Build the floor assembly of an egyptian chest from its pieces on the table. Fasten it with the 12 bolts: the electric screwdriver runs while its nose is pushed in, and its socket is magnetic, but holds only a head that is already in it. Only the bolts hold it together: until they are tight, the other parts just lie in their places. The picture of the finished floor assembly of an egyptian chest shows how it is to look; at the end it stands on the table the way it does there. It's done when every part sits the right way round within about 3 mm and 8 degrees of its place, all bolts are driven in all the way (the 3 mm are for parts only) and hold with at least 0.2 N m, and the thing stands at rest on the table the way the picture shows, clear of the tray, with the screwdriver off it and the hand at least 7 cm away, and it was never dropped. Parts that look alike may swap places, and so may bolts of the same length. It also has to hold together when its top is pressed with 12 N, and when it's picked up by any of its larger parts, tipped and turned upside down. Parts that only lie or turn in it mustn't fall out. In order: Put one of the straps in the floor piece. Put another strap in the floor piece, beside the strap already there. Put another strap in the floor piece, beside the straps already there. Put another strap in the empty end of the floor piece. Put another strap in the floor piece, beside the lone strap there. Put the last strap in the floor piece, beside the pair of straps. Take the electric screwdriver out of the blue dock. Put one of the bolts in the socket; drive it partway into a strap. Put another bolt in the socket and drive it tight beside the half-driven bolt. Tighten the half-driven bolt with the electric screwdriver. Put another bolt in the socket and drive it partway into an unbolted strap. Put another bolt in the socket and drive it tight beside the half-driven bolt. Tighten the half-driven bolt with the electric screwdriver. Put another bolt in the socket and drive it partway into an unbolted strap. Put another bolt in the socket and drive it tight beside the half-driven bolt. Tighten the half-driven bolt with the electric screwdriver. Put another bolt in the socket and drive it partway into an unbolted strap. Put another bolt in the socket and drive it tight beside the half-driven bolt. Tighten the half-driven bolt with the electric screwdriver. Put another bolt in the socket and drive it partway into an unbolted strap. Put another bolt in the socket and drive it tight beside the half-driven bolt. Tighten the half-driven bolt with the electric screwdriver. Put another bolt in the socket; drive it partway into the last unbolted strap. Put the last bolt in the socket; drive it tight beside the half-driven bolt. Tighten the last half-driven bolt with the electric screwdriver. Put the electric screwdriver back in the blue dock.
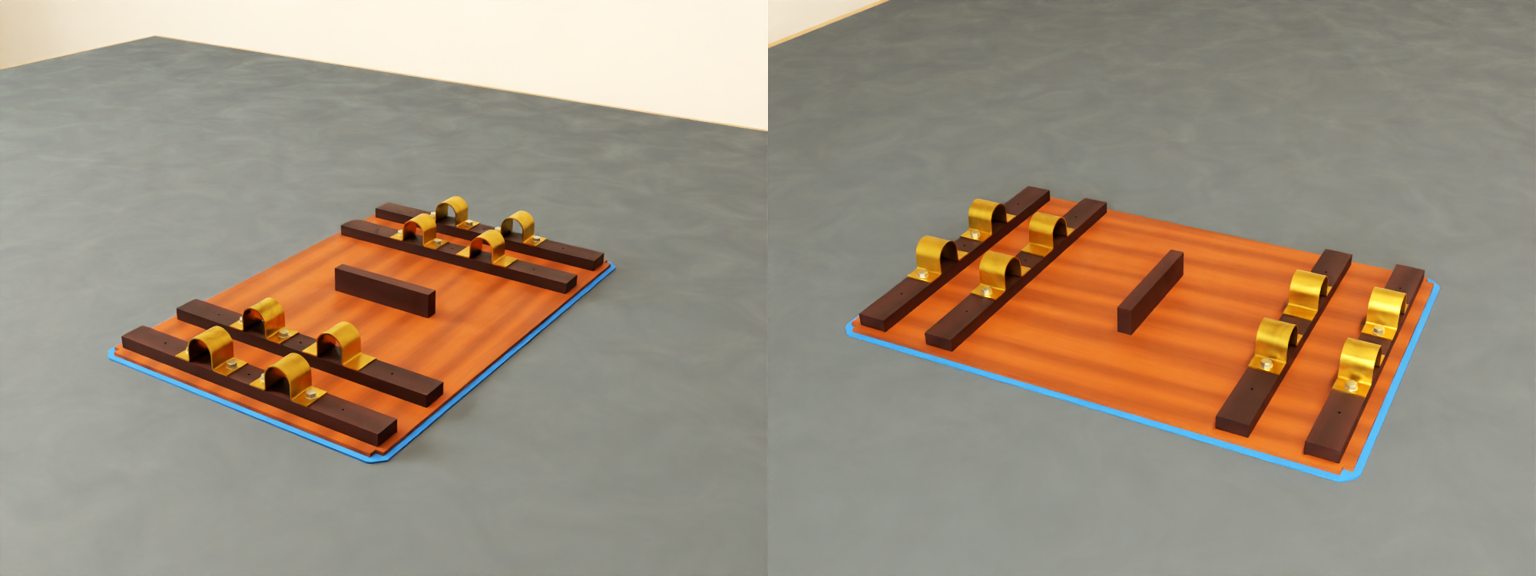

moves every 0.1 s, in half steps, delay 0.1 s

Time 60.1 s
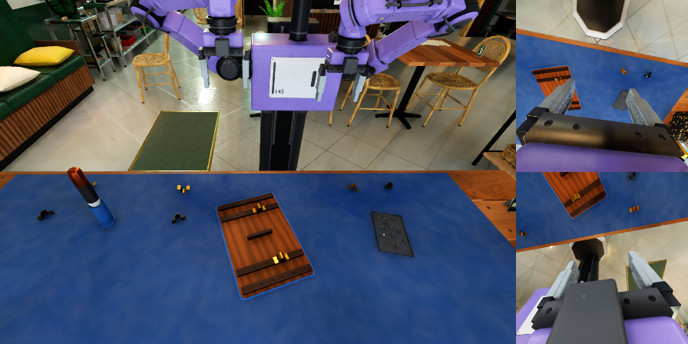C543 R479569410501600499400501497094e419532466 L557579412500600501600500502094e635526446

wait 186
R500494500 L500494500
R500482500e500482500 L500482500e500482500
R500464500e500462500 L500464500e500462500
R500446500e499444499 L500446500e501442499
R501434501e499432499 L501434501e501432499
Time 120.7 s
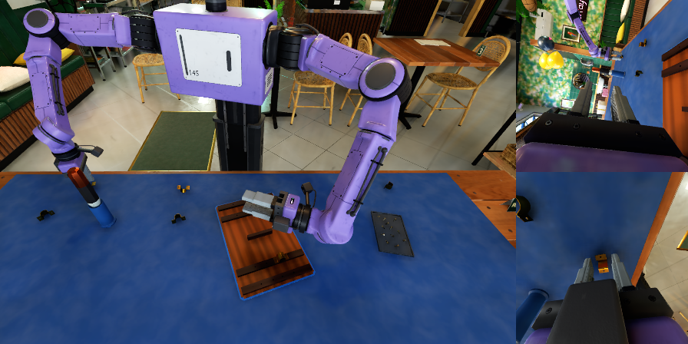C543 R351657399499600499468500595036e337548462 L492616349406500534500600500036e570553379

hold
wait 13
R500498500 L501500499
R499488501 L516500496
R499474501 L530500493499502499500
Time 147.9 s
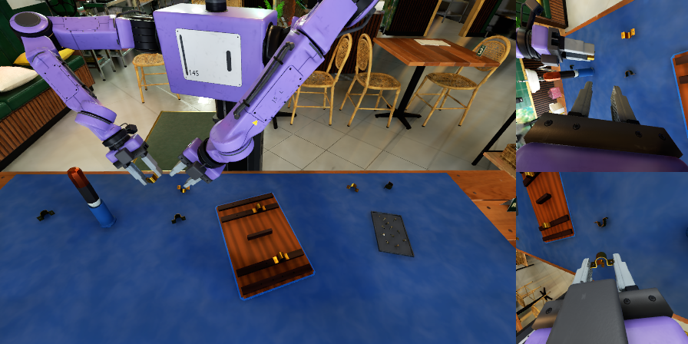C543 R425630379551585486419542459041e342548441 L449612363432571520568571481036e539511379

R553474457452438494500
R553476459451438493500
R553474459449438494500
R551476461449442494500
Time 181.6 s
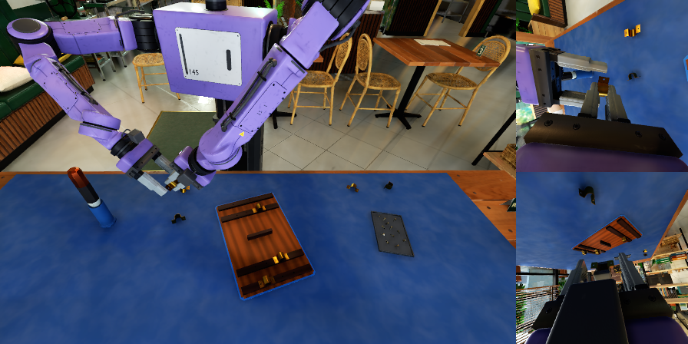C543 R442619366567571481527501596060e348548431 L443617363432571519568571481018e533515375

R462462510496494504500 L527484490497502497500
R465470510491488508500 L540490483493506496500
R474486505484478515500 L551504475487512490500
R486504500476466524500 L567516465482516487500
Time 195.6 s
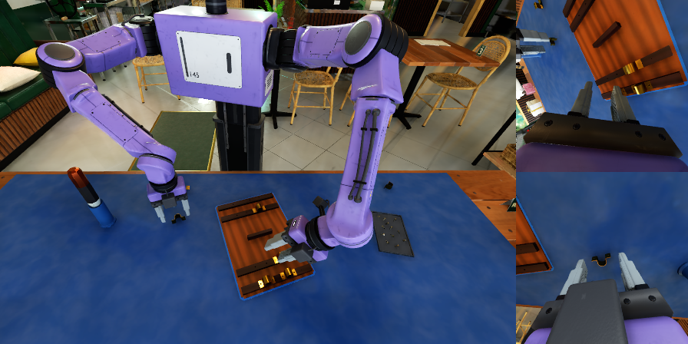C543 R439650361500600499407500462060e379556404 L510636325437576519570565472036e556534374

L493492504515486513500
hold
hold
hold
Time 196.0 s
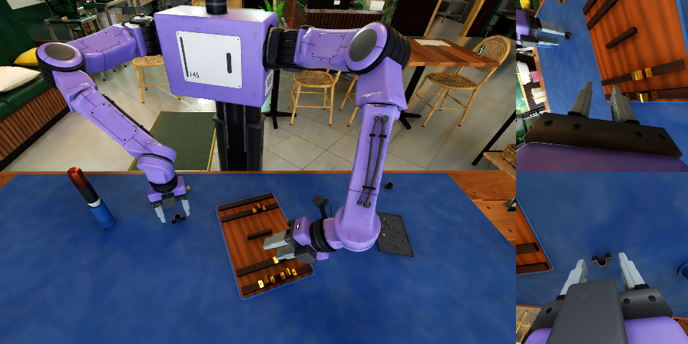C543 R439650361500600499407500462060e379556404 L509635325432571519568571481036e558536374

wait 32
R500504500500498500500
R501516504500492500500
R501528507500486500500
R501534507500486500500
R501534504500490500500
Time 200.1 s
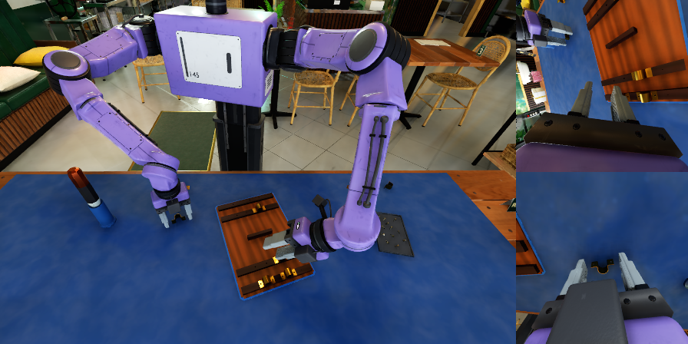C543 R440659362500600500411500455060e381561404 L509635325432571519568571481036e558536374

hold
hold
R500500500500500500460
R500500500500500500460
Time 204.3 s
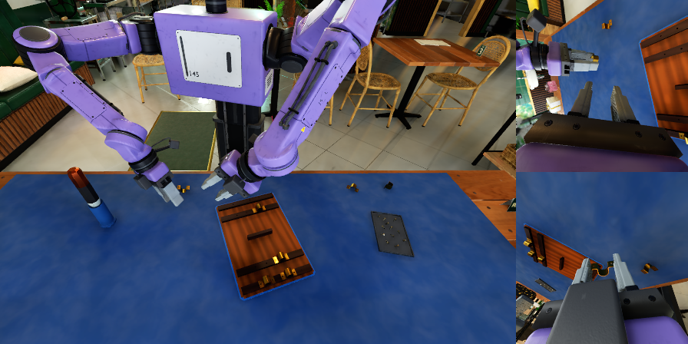C543 R442634364538592489432536564041e360549417 L469609353432571519568570481036e548508384

R503470503524564468500 L442468538
R503470503526562466500 L445478535
R504468501529562466500e473502529 L449488531
R503470503530560465500 L455500525
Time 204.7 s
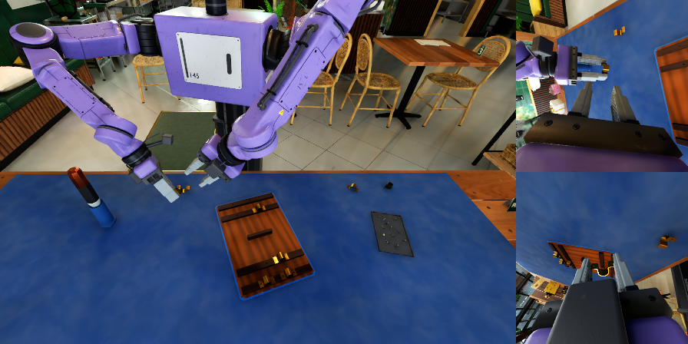C543 R442629365550585485469534589041e355549422 L459605359432571519568570481036e544505386

R503470503533558465500 L459512521
R503470503533556465500 L463522517
R503470503534552466500 L467526512
R503472503533548468500e480508525 L472526508
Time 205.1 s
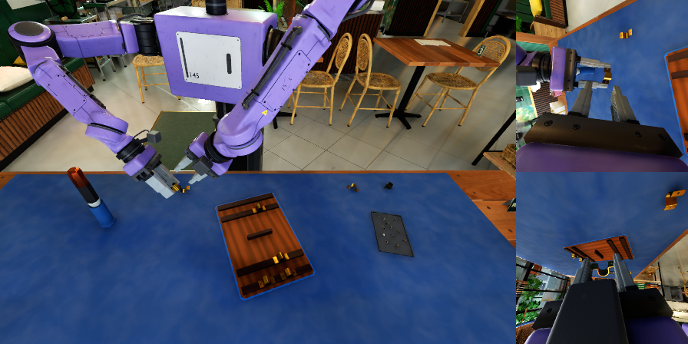C543 R443624365561577482507517598041e351549426 L452608362432571520568570481036e540507383

R503478503529538475500 L477524505e479514481
R501484501521526482500 L483518506
R499492501511514489500 L491512503
hold
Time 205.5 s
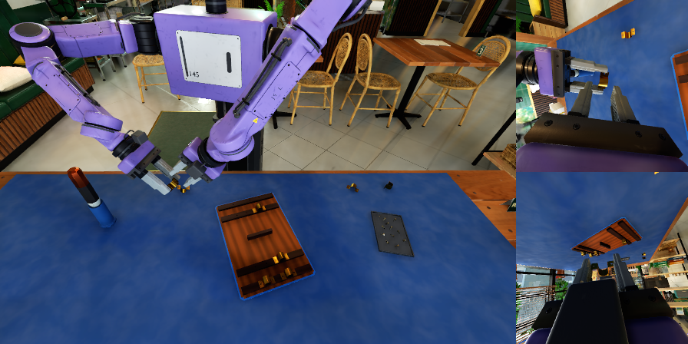C543 R443621365567572481526501597041e349551429 L449611362432571520568570481036e537510380

L500500500
hold
hold
R500500500
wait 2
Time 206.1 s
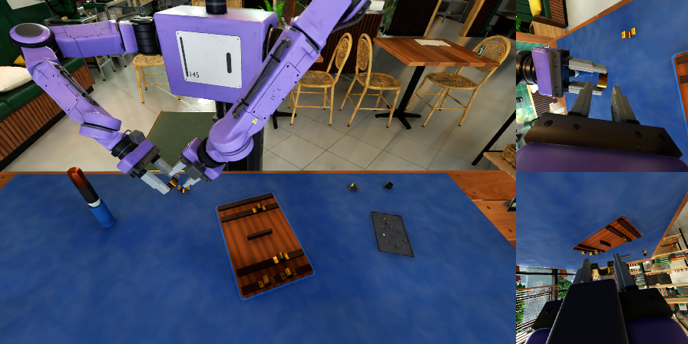C543 R443621366568571481526501596041e349551430 L449611362432571520568571481036e537510380

L496504501
L487514501
L479522504
L474526505
L474524505
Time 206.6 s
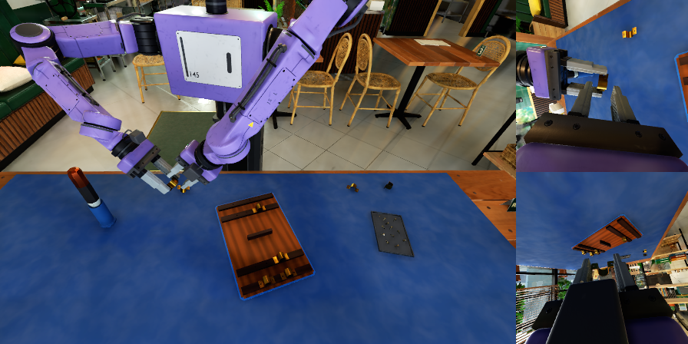C543 R443621366568571481526501596041e349551430 L446614363432571520568570481036e535512378

L477522505
L482518504
L489512503
L494506500
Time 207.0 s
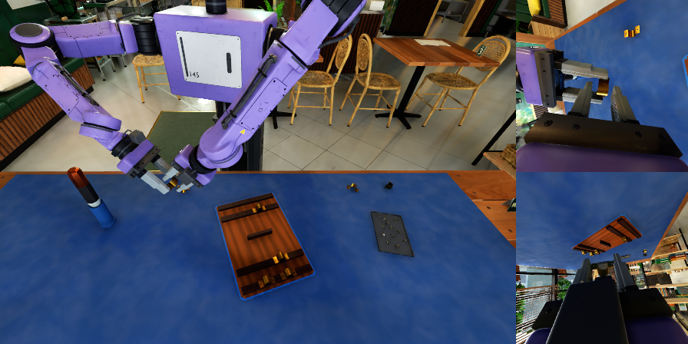C543 R443620366568571481526501596041e349551430 L443617364432571520568570481036e533515376

hold
hold
L500500500500500500464
hold
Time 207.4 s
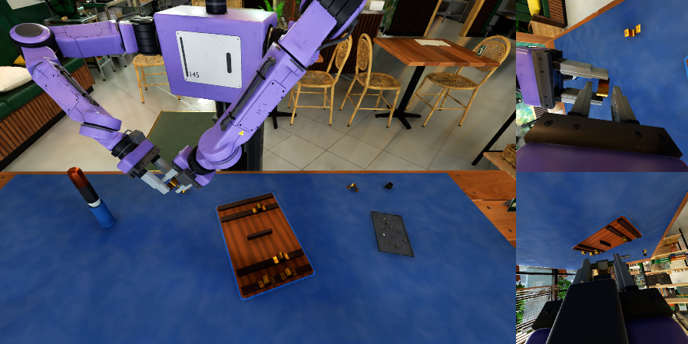C543 R444620366568571481526501596041e349551430 L442618364432571520568571481032e532516375

hold
hold
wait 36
R500500500500500500519
hold
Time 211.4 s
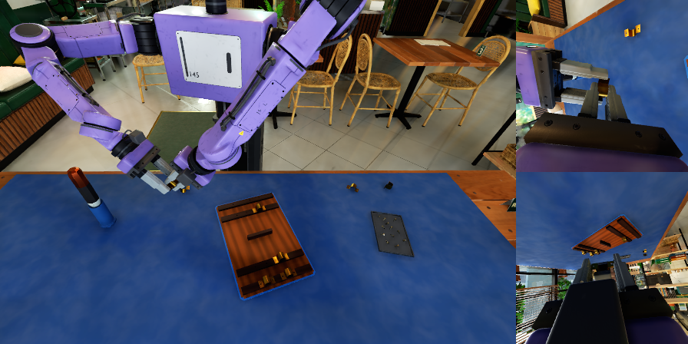C543 R443621366568571481526501596041e349551430 L442618364432571520568570481018e532516375

hold
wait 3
R496496501 L503498500
R487486504 L506494500
R476474507 L511488497
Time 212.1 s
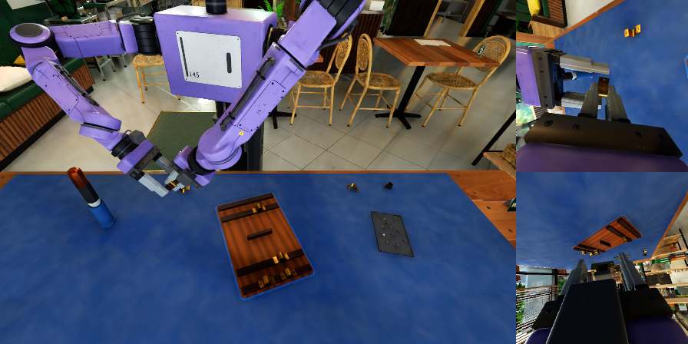C543 R443620366568571481526501596060e348551430 L442618363432571520568570481018e532515376

R467462510499498501500 L516484496
R463458514496494504476 L521484493499502499500
R465464515489486508500 L530490485494506494500
R473480518482476513500 L541502476487512490500
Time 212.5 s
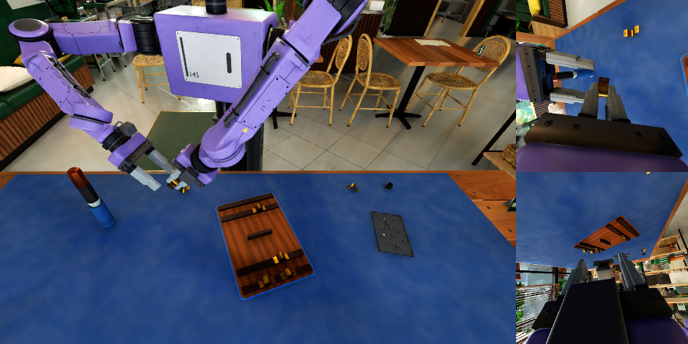C543 R438614367567572481525503597036e345548436 L445615363433571520568570480018e534513377

R483496520472464520500 L553516468480516486500
R491508520464454527500 L564526462476522481500
R498516521459446529500e500502500 L573532454473526479500
R503520523459440529500 L578536451472530477500
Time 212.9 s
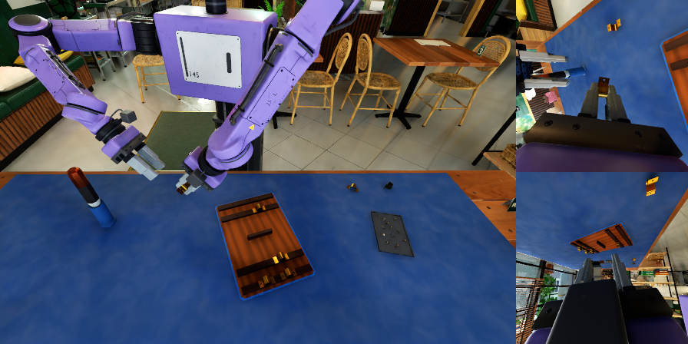C543 R434613370562576482502522598036e344547438 L454618357441579518571561465018e532510380

R501522524460438531500 L578540448471532476500
R500520523460436531500 L578540446472534474500
R498522521462436529500e504504490 L578540446473534473500
R501522521464434529500 L580540447473536473500
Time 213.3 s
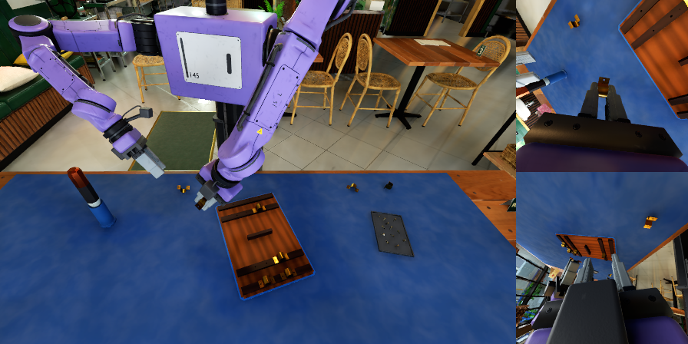C543 R434617374556581484468539586036e345547437 L466624350453587514570546446018e530509380

R501522521466434528500 L580542450476536473500
R501522521467432529500 L581544451478536472500
R501520521469432528500e509504486 L581542448480536472500
R501520521470430527500 L582540447480538472500
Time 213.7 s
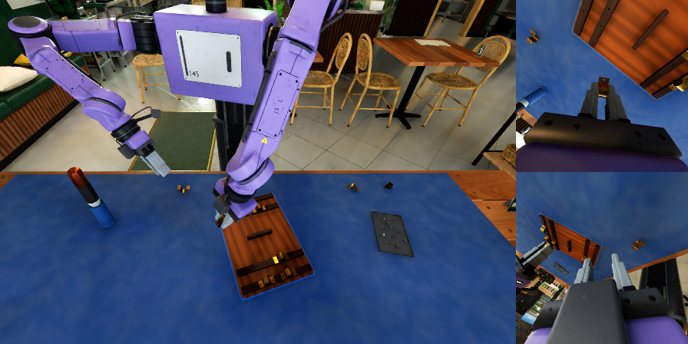C543 R434621377546588486428546551036e346547434 L482632340473596509561525424018e524511378

R501520521473430527500 L582538447483538472500
R501520521473430527500e510502482 L578536448485538470500e465524487
R501522521476428527500 L570538454488534473500
R503522520479426527500 L558540459489530477500
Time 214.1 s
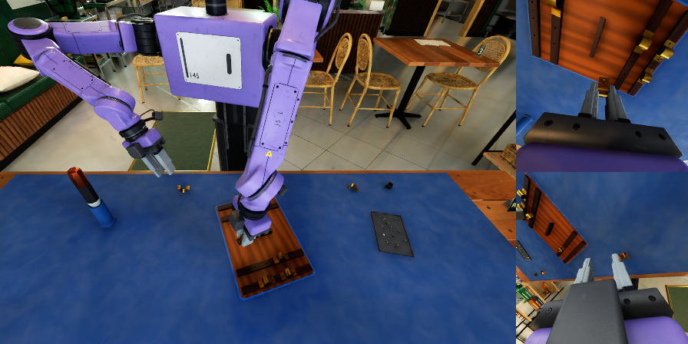C543 R434624381537592489408538509036e348548431 L495639331490599504545508411018e519516376

R500522520480426525500e514504477 L544544471492522483500
R501520521481426524500 L530548479494514489500
R503518523484426524500 L514548492
R503518523487426524500e519502476 L506544497
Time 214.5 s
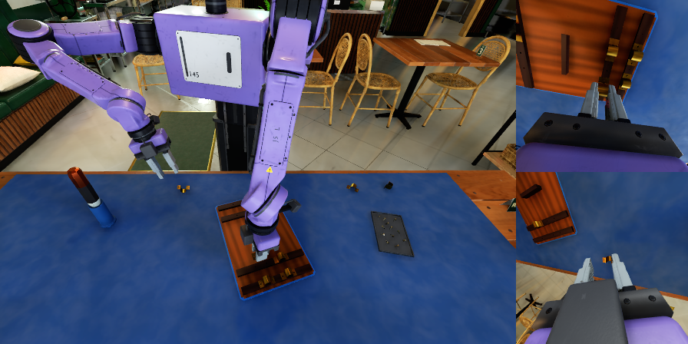C543 R434628384528596492410523464036e350548428 L503646327500600501534501406018e516522373

R500518523487424524500 L500536500
R500520523488424523500 L500526500
R500516523491422523500e519502476
R500518523494422523500
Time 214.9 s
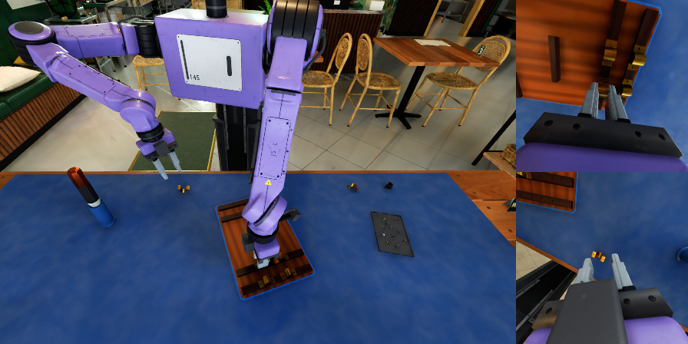C543 R434631388518598494433508426036e353549424 L503652326501600500533500406018e516527372

R501520521496422521500
R501522521497424520500e523506472
R503522520500422520500
R503522520501426518500e527510471
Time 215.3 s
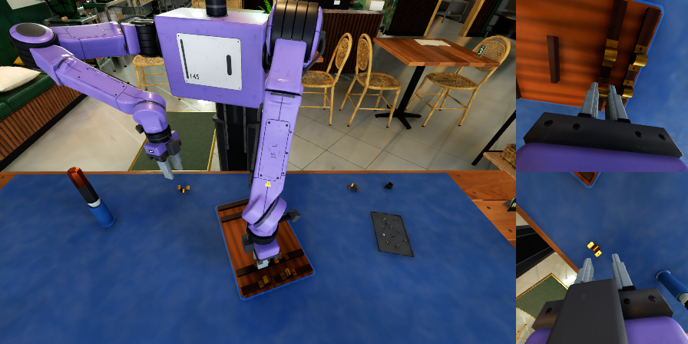C543 R435635391507600497473499404036e357549419 L503652326501600500533500406018e516526371

R503528517503432517500
R503534514504446513500
R501546510503466509500e519528485
R499548507501482504500 Le496504507
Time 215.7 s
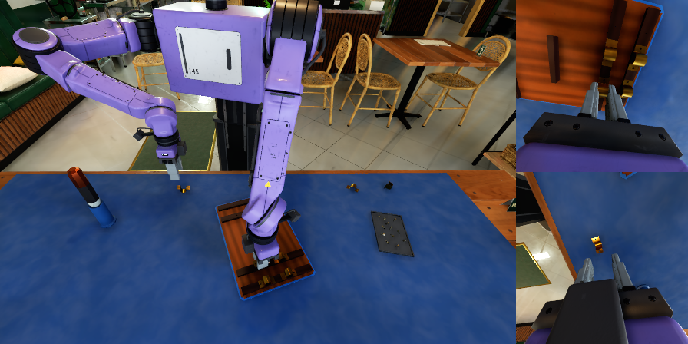C543 R435640394498600500511500401036e362552415 L503653326501600500533500406018e516526370

R499544504
R497534503
hold
hold
